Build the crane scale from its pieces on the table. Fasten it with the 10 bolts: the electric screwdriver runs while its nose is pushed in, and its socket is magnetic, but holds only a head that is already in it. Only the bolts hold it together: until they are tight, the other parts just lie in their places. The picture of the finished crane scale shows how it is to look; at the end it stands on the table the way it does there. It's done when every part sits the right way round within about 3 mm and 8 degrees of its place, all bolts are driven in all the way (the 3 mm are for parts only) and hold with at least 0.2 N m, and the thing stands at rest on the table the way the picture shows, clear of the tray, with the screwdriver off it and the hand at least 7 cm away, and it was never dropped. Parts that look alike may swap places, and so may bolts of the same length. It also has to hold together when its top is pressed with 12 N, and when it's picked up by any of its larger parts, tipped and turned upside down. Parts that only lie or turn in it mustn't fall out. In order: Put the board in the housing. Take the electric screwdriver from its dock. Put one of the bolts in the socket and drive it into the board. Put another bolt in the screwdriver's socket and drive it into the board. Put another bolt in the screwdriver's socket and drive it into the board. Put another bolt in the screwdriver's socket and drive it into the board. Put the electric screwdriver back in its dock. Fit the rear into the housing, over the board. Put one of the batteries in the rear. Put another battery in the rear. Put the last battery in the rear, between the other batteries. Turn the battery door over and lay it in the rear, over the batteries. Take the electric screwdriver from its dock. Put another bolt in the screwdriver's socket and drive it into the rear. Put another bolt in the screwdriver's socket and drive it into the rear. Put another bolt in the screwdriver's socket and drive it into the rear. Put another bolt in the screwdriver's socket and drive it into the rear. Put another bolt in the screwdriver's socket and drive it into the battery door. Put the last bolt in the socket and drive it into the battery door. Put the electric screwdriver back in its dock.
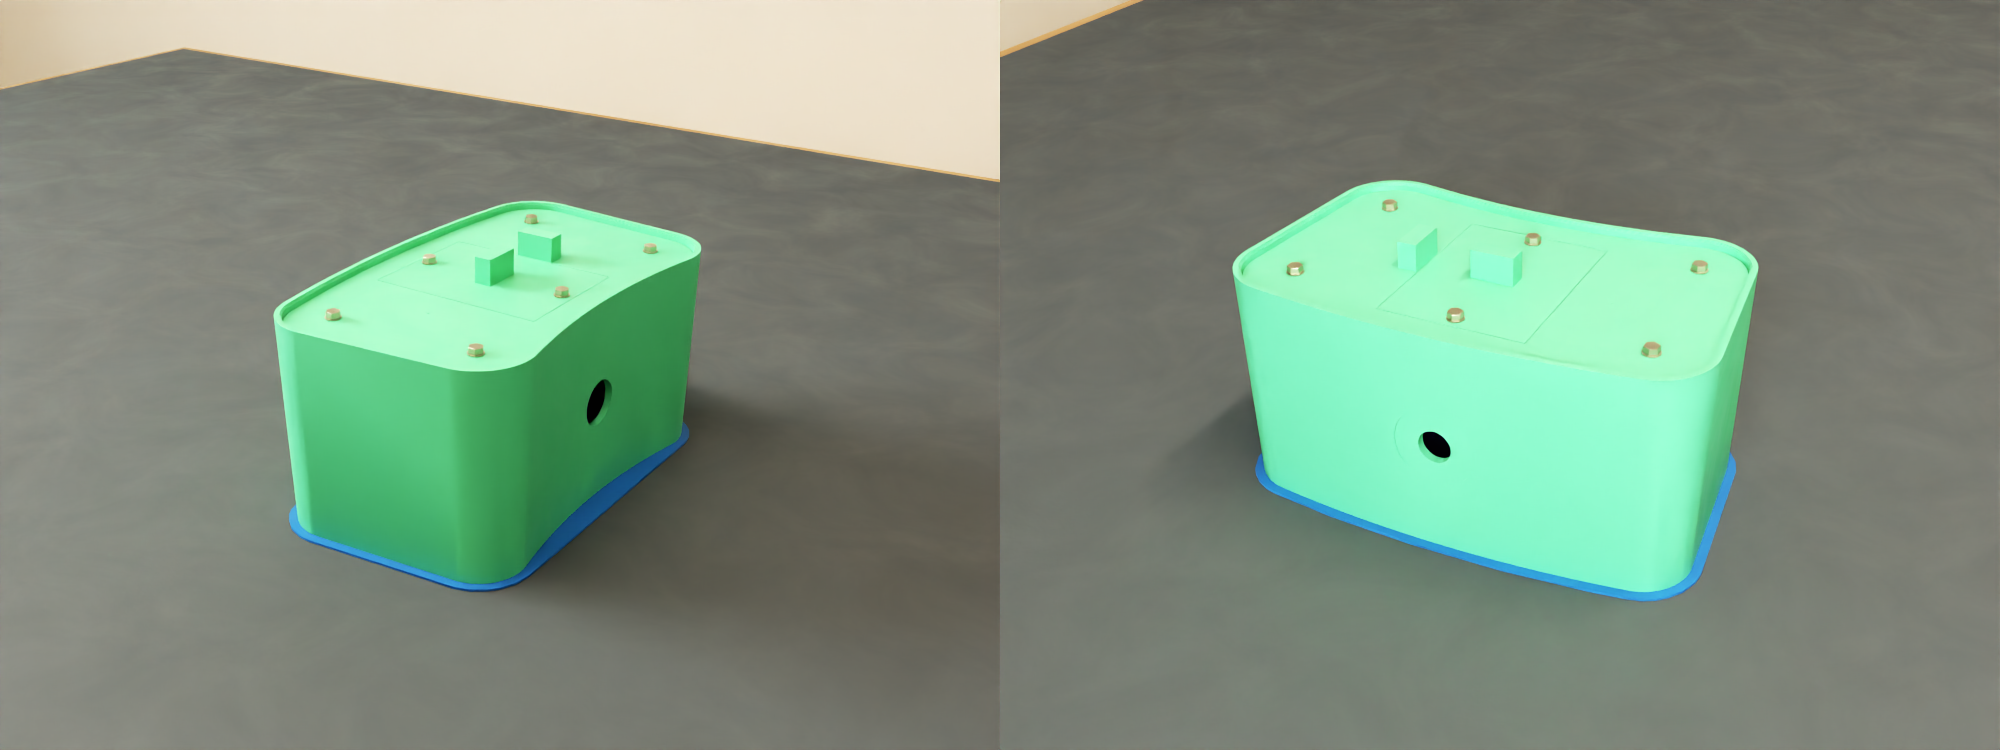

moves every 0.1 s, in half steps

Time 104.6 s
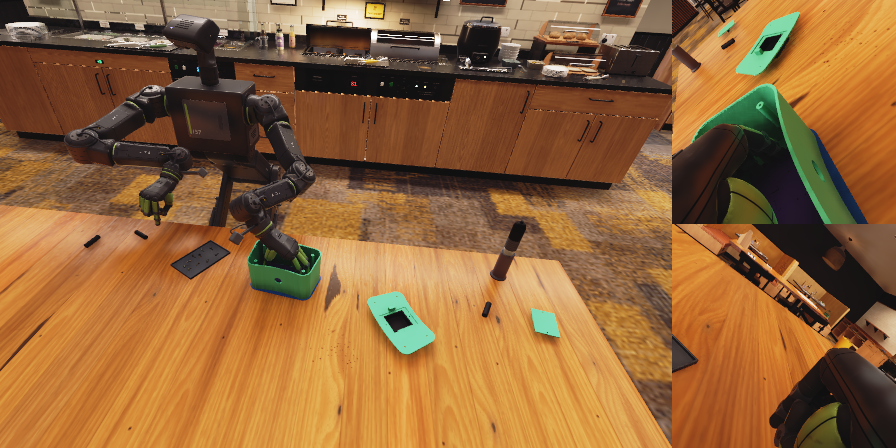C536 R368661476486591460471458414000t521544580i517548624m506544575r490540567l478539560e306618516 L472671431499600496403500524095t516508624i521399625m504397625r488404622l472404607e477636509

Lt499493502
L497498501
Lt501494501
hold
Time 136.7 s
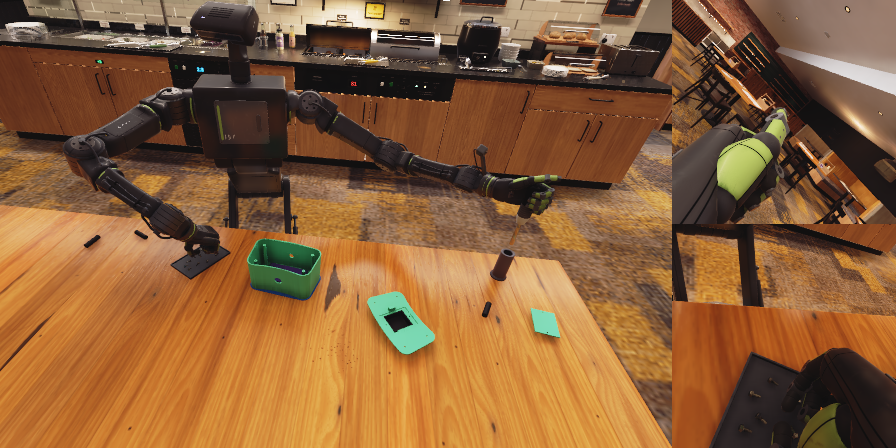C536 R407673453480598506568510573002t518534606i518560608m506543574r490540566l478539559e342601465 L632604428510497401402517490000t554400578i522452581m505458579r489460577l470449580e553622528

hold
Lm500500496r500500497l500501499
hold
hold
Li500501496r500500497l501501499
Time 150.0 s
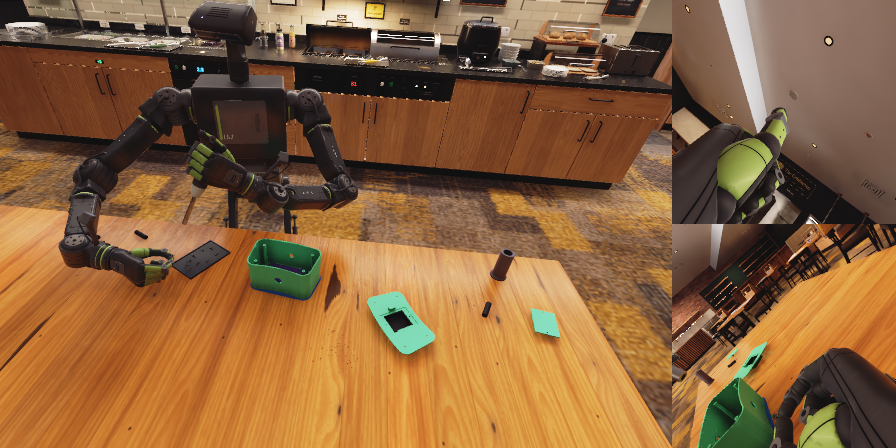C536 R406644416583521551552501415000t517539606i519552608m506543571r490541563l479540557e330627483 L422579442419464546524552582000t554400578i522456578m505462575r489465573l471454578e512637492

L501496503498500499500
Lm500499495
hold
R506488506495506504500t501504498i501496498 Li500500496
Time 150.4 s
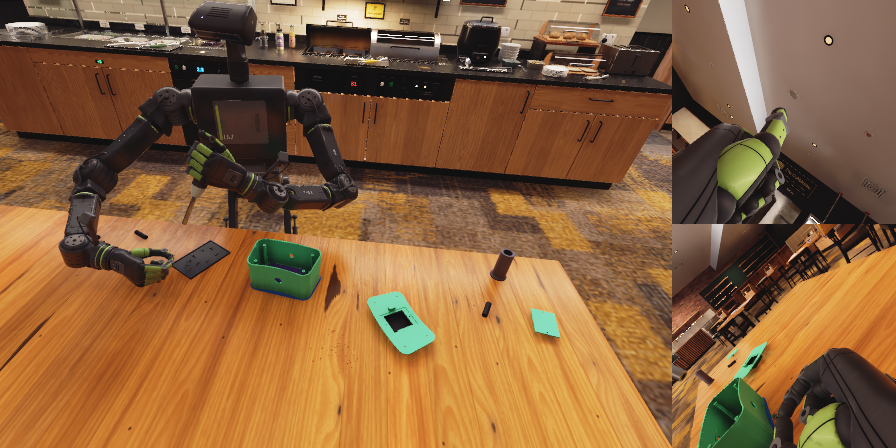C536 R406644416584522550552501414000t517539606i519552608m506543571r490541563l479540557e330627483 L422579442419465547524552582000t554400578i522457578m505462575r489465573l471455578e512637492

R510472511487518511500t501508496i502493495m500501498r500500498l500500498
R511462516480526514500t501510495i502491494m500500497r500500497
R512458519479526516500m500500497l501501498 L501496505
R513460517479526516500m500500497r500501497l501501498
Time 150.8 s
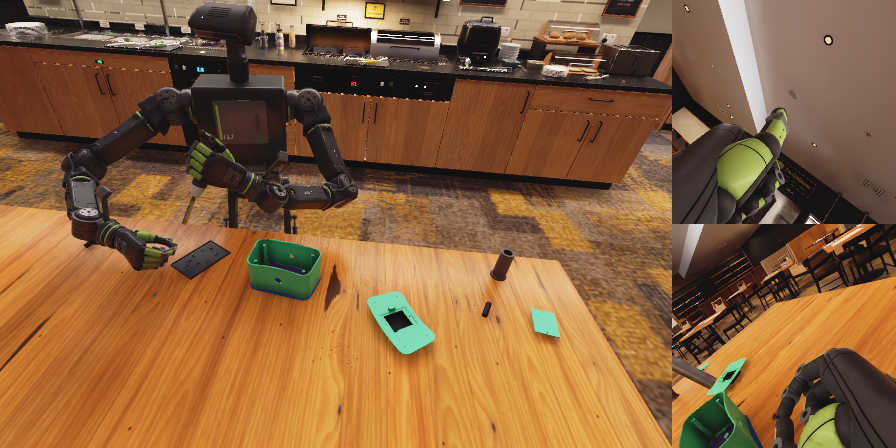C536 R409637418588537531536493407000t516539606i520552608m506543568r490541560l479540555e320622489 L422579442419465547524553582000t554400578i522457578m505463575r489465573l471455578e512637492

R513458513480526514500m500500497l501501498
R515462514480526514500m500500497r500501497l500500498
R515464514480526514500t503510495m500500497l500500498
R511470513485520510500m500501498r500501498l500501498
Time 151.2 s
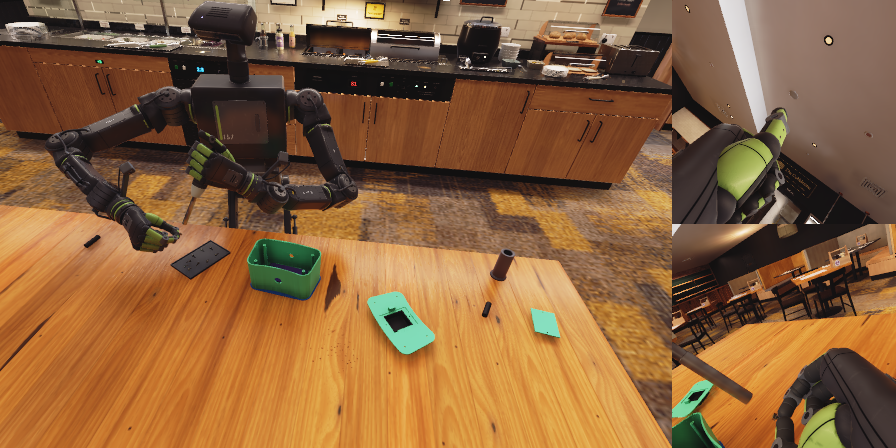C536 R412630420587549507518481403000t516539606i519552608m506544564r490542557l479541552e312609492 L422579442419465547524552582000t554400578i522457578m505463575r489465573l471455578e512637492

R504480509492508502500
Rm500501499l500501499
hold
R503498502
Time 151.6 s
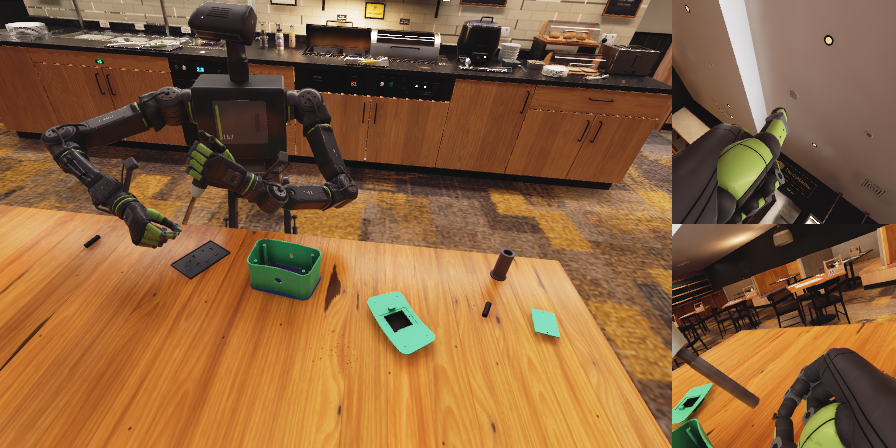C536 R412629420587549505517480404000t517540607i519552608m506545563r490543556l478542551e310605493 L422579442419465546524552582000t554400578i522457578m505463575r489465573l471455578e512637492

hold
hold
hold
hold
hold
hold
hold
Rt502510494
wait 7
R503496502504498500500
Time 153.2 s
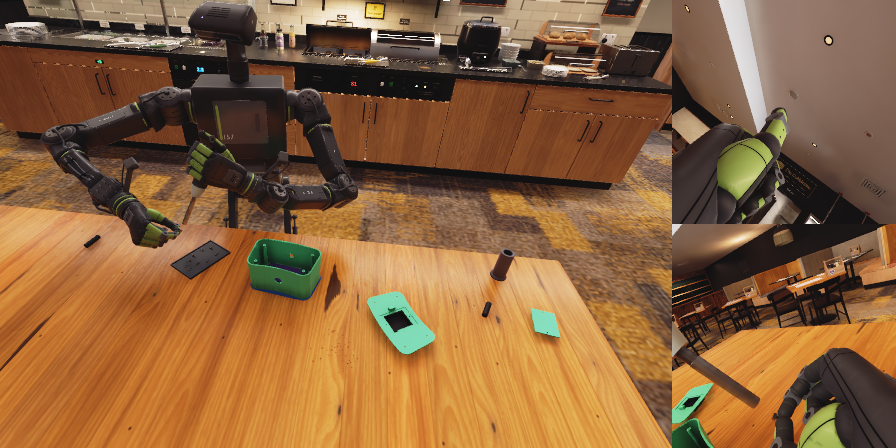C536 R412629420587549505517480403000t517540607i519552608m506545563r490543556l478542551e310605492 L422579442419465547524552582000t554400578i522457578m505463575r489465573l471455578e512637492

R510492503516492500500
R514488504525488501500
R514484504528486500500
R511484504524488498500
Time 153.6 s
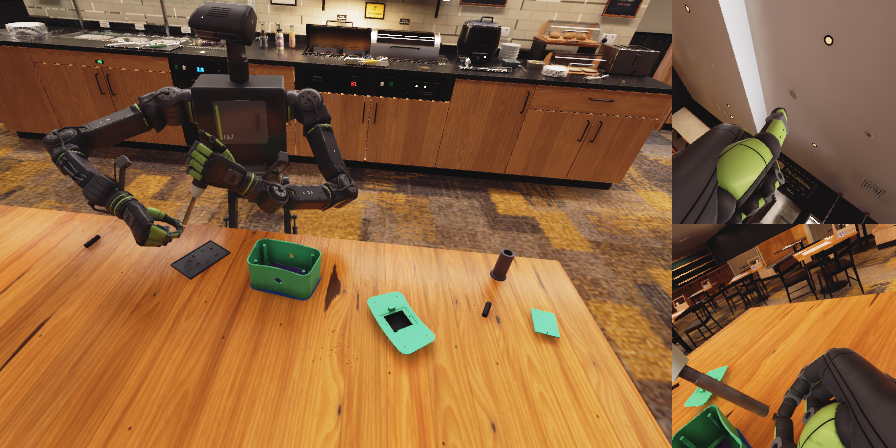C536 R414626421586546522526498403000t517540607i519552608m506545563r490543556l478542551e313606489 L422579442419465546524552582000t554400578i522457578m505463575r489465573l471455578e512637492

R509486505514494499500
R506490506
R501492505
R497494505498498499500
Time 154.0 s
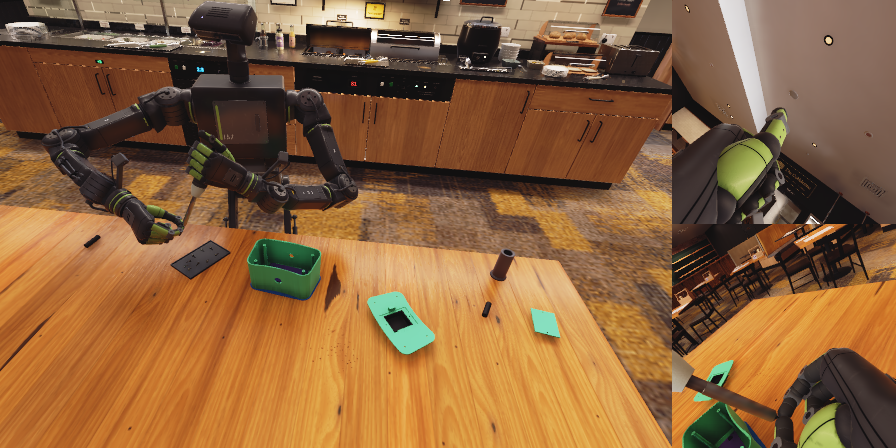C536 R415625421586545525527502404000t517540607i519552608m506545563r490543556l478542551e314605488 L422579442419465546524552582000t554400578i522457578m505463575r489465573l471455578e512637492

R498494503498498496500
R499496502496496491500 Ll500501498
R503496502494492483500
R505498503493490477500
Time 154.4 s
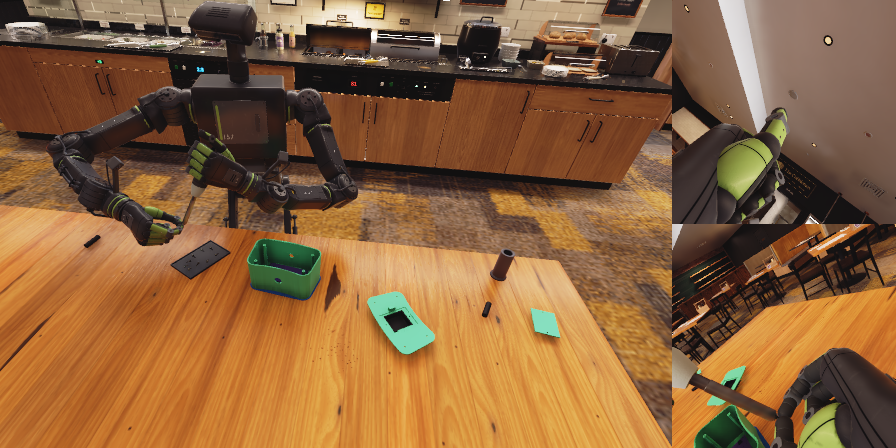C536 R414625422589537528532496405000t517540607i519552608m506545563r490543556l478542551e314610489 L422578442419465547524553582000t554400578i522457578m505463575r489465573l472455578e512637492

R506498501493490477500
R506498501493490480500
Rt503510494
hold
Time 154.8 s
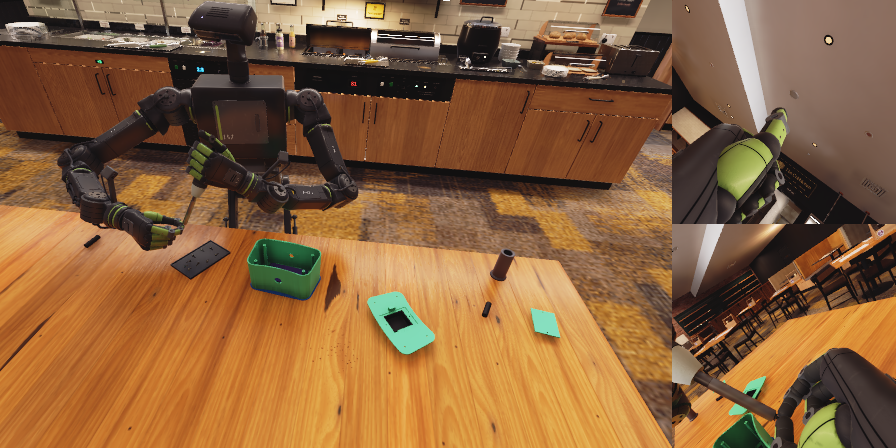C536 R415625422591528531536488407000t517540607i519552608m506545563r490543556l478542551e318619490 L422579442419465546524552582000t554400578i522457578m505463575r489465573l472455577e512637492

hold
Ri502491495 Lm500499495
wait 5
Li500500496
hold
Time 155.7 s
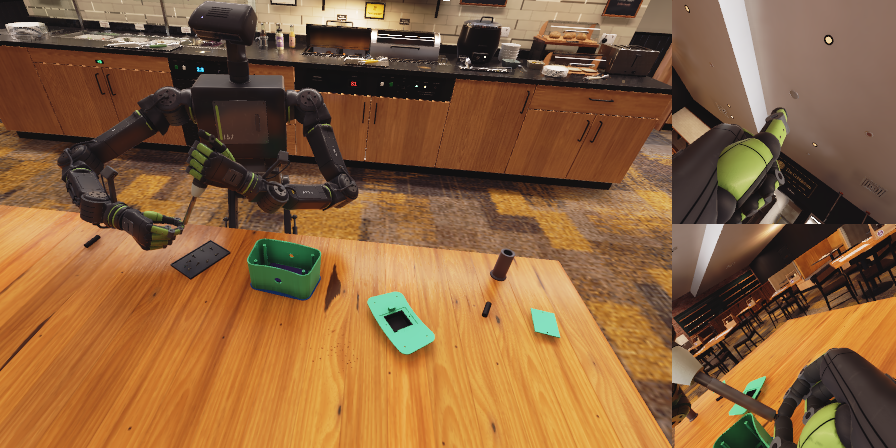C536 R415624422591528531536488407000t517539607i519551608m506545563r490543556l478542551e318619490 L422579442419465546524552582000t554400578i522457578m505463574r489465573l472455577e512637492

R498500503504504509500
R496502502507510520500
R498500503507512527500
R501498503508512530500
